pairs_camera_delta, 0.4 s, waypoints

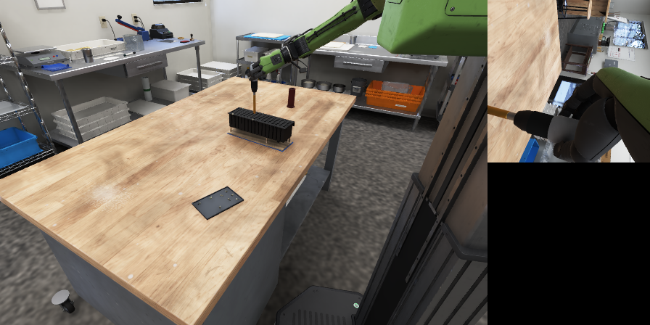R 42 -360 1120, -66 15 73, -63 42 -66, 26, tips 14 24 124, 24 65 126, 6 64 125, -10 43 55. Base. Camera 606, 0 -84 -54

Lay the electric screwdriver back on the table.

position x=+16 y=-9 z=+5 rotation rx=-15.7 ry=+5.3 rz=+2.9 grip=-15 thumb thumb_x=+0 thumb_y=+24 thumb_z=-7 index index_x=-2 index_y=-15 index_z=-4 middle middle_x=+0 middle_y=-7 middle_z=-3 ring ring_x=+0 ring_y=-1 ring_z=+0 | base forward=+0 left=+0 turn_left=+0.0
